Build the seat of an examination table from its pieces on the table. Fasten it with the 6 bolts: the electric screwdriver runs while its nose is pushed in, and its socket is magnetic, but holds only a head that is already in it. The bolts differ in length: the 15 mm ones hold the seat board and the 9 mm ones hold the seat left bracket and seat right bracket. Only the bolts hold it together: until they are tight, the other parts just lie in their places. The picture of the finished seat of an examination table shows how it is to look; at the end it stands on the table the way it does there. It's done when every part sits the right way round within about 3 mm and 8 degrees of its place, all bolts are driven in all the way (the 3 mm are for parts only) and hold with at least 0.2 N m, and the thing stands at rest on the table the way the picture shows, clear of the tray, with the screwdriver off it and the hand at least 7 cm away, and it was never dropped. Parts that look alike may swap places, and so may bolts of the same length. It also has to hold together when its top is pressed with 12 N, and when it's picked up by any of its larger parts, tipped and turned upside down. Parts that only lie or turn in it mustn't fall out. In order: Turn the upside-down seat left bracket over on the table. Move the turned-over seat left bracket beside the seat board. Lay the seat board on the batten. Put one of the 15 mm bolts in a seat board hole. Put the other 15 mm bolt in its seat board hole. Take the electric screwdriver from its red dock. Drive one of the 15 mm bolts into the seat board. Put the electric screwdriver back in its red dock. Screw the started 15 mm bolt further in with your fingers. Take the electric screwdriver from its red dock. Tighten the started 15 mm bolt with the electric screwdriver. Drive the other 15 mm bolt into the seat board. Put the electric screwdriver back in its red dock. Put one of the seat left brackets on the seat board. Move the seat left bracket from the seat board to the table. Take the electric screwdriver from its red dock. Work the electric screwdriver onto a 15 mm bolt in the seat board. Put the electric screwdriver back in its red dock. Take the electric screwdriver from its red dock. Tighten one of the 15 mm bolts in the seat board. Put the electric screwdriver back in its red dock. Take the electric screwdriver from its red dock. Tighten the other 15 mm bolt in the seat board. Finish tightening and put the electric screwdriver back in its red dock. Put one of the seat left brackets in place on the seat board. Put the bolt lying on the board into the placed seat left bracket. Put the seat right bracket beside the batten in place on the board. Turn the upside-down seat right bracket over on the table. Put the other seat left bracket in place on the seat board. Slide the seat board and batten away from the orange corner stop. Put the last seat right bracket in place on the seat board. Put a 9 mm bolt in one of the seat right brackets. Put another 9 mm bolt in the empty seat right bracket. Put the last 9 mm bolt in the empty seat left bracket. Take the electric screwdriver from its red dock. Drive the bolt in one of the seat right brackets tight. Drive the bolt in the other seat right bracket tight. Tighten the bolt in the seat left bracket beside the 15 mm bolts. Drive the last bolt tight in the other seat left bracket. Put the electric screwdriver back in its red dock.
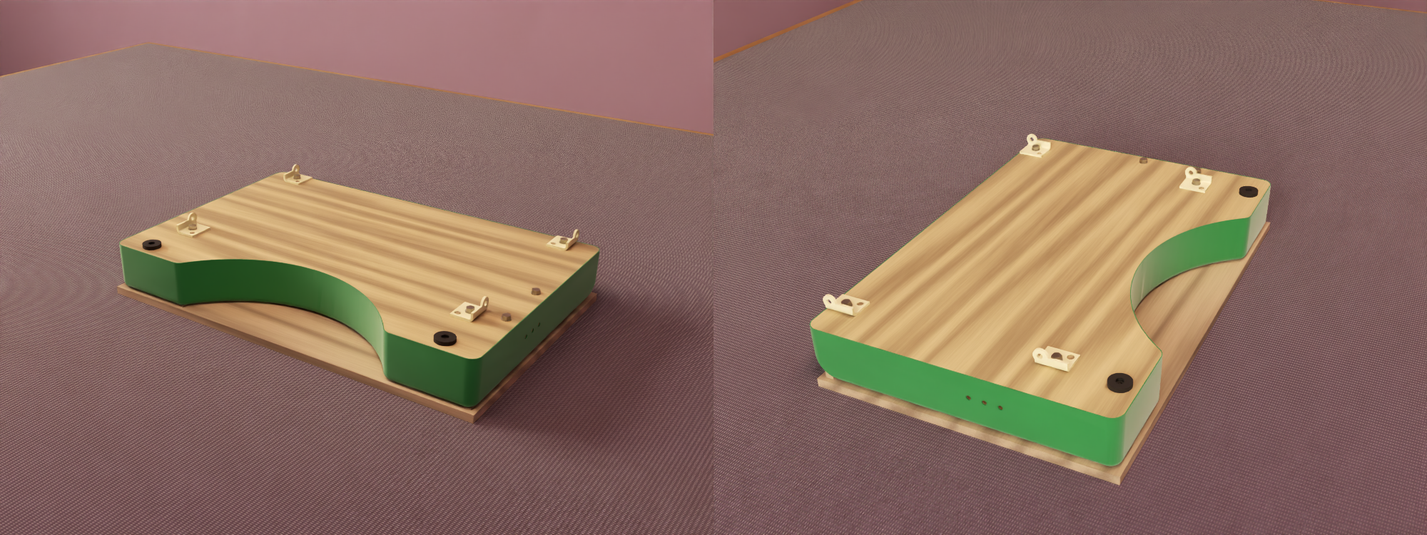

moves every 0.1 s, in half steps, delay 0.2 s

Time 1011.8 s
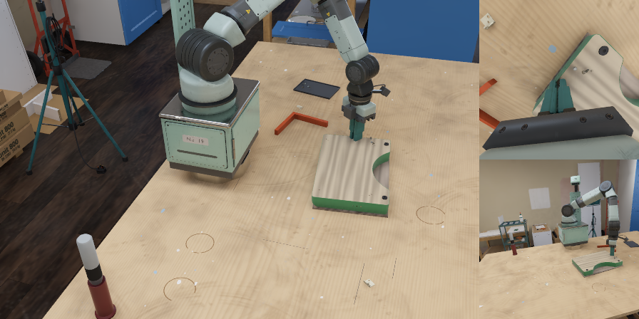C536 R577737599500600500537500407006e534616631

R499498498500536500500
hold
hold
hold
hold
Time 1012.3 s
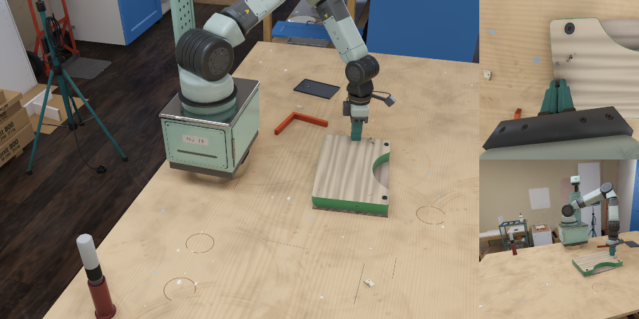C536 R577737599500600500491500400006e534617633

R500496500
hold
hold
hold
hold
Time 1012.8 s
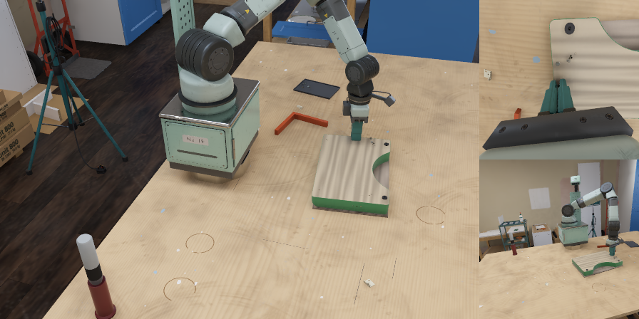C536 R577737599500600500492500400006e534617633

hold
hold
hold
hold
hold
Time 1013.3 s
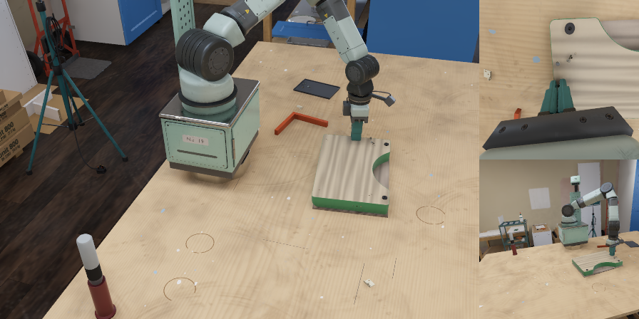C536 R577737599500600500492500400006e534617633

hold
hold
hold
hold
hold
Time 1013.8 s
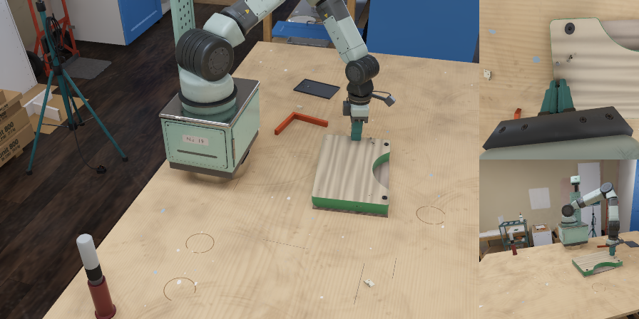C536 R577737599500600500492500400006e534617633

hold
hold
hold
hold
hold
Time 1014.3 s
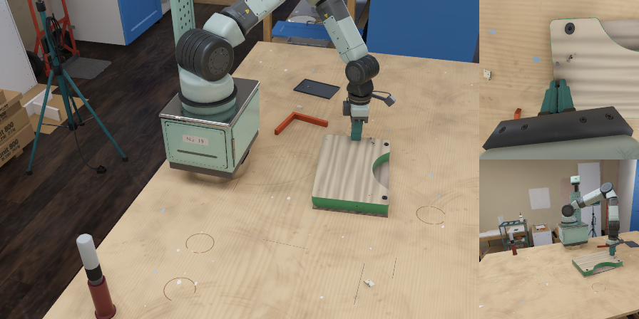C536 R577737599500600500492500400006e534617633

hold
hold
hold
hold
hold
hold
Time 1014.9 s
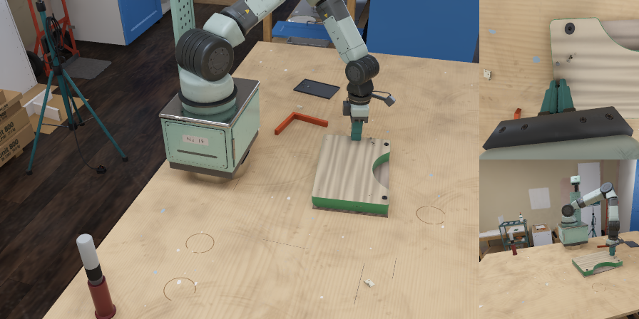C536 R577737599500600500492500400006e534617633

hold
hold
hold
hold
hold
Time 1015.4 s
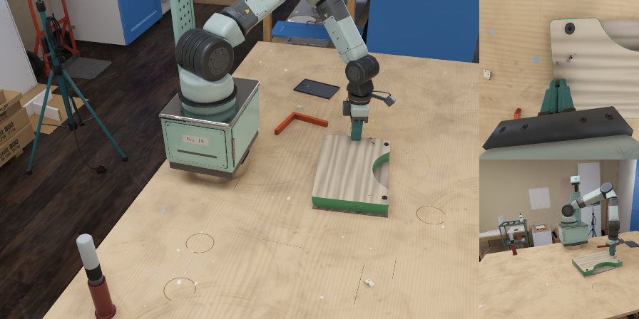C536 R577737599500600500492500400006e534617633

hold
hold
hold
R500498500500502500515
R500498500500502500507
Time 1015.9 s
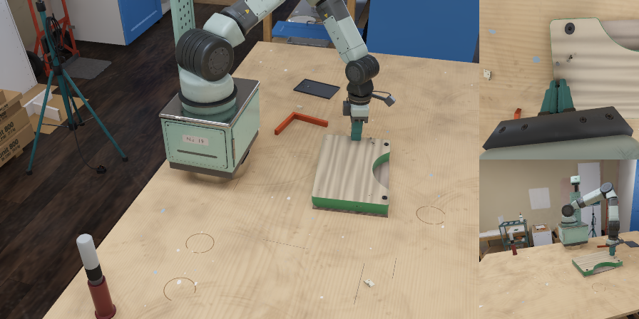C536 R577737599500600500492500400006e534617633

hold
hold
R500500500500496500500
R500500500500462500500
R500500500500418500500e505488485
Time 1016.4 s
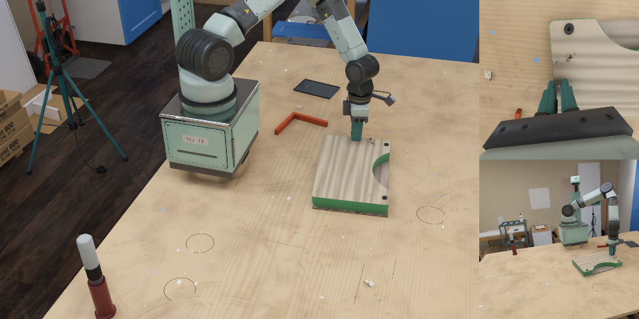C536 R577736599500600500491500400013e534617633

R500500500500390500500
R499500498500386500500
R500500500500382500500
R500500500500382500500e510480467
R500500500500382500500
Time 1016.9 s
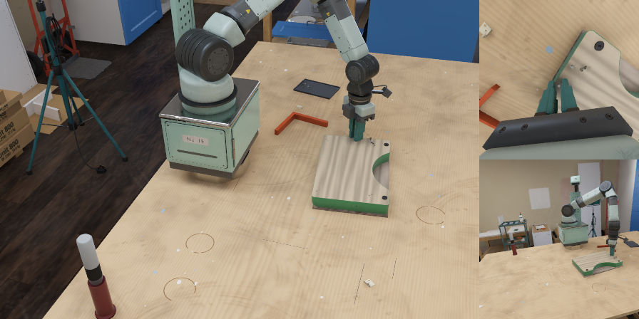C536 R577736599500600500564500423013e536612626

R500500500500382500500
R500500500500382500500
R500500500500384500500
R500500500500384500500
R500500500500384500500
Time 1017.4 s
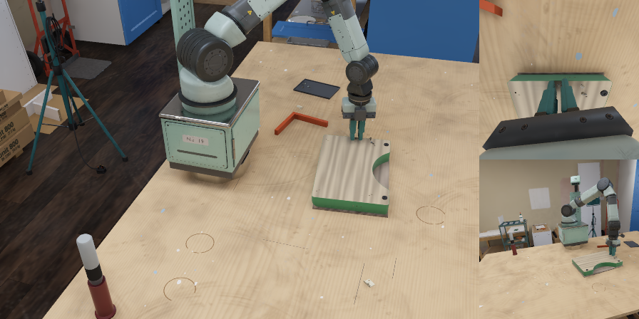C536 R577736599500600499599500517013e539607616

R500500500500384500500
R500500500500384500500
R500500500501384502500e508494468
R500500500500386500500
R498500501500386500500
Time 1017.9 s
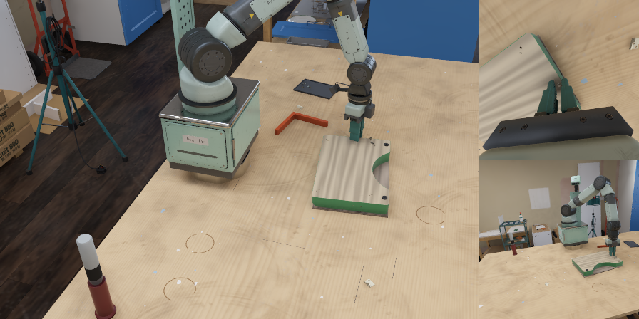C536 R577737599501600500535500594013e542604605

R498500501500386500500
R500500500500384500500
R502500499500386500500
R502500499500384500500
R500500500500384500500
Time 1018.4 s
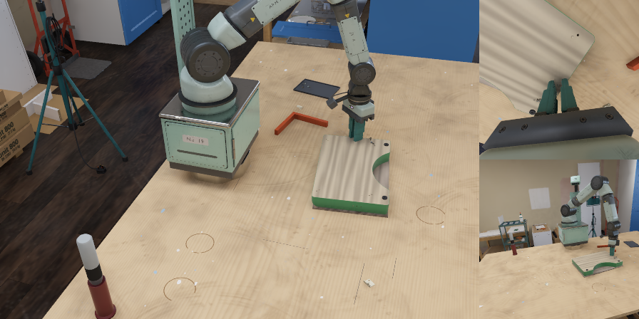C536 R577737599501600500437500578013e544603596

R500500500500384500500
R500500500500390500500
R499502498500420500500
R499504498500464500500
hold
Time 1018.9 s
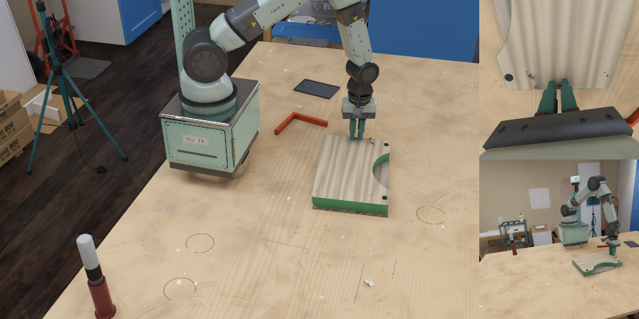C536 R577737599500600500401500489013e545604587

hold
R501500502500502500487
hold
hold
hold
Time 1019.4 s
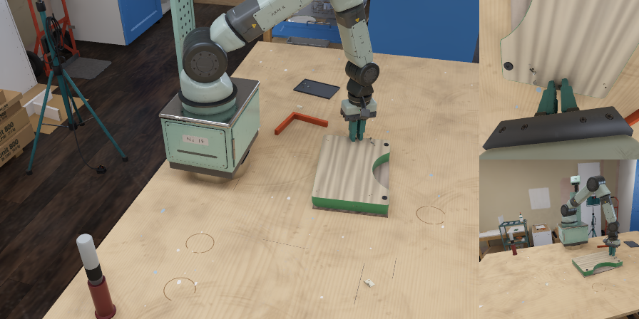C536 R577737599500600500402500481013e545604586

hold
R500498500
R500496500
hold
hold
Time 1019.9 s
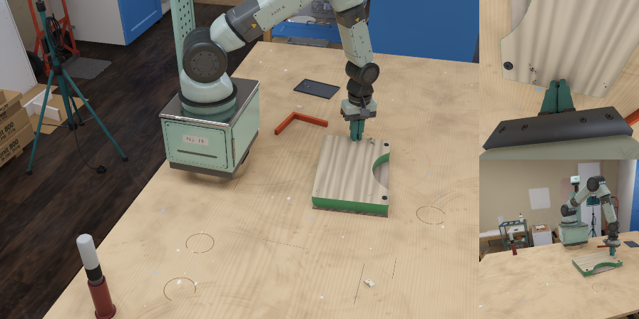C536 R577737599500600500402500482006e545604586

hold
hold
R500496500
hold
hold
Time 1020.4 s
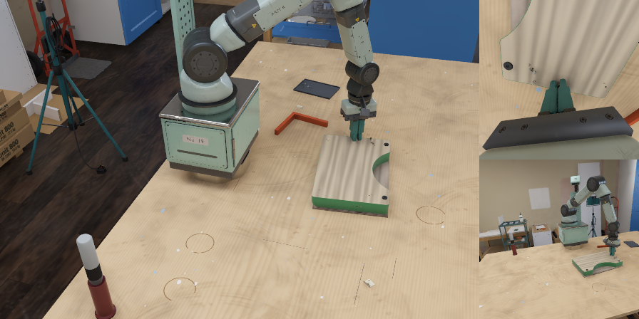C536 R577737599500600500402500482006e545604587

hold
hold
hold
R500496500
R500494500
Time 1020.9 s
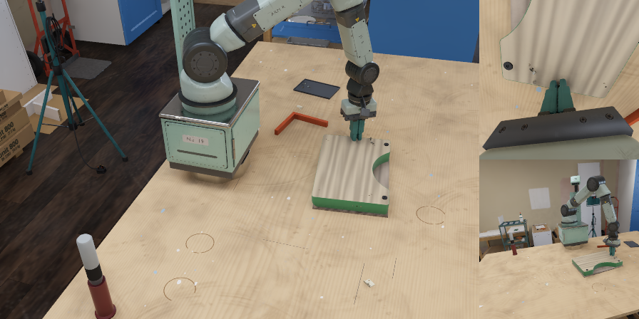C536 R577737599500600500402500482006e545604586

hold
hold
hold
hold
hold
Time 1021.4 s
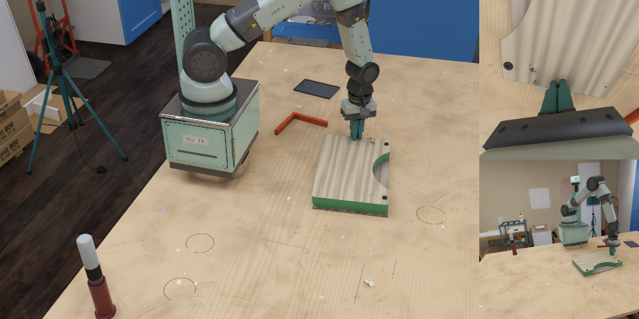C536 R577737599500600501402500482006e545604586

hold
hold
R500498500500506500500
R500496500500542500500
R500496500500584500500
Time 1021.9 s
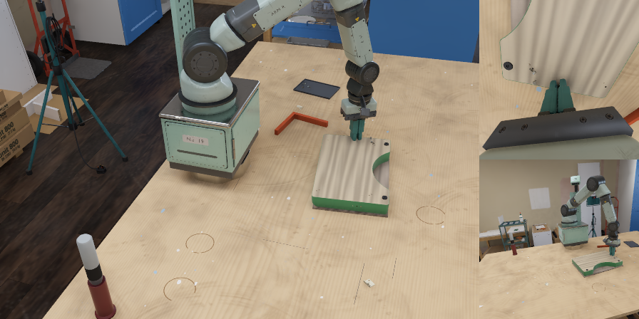C536 R577737599500600501402500482006e545604586

R500496500500610500500
R500498500498614501500
R500498500498618501500
R500498500500616500500e490500544
R499496498500618500500
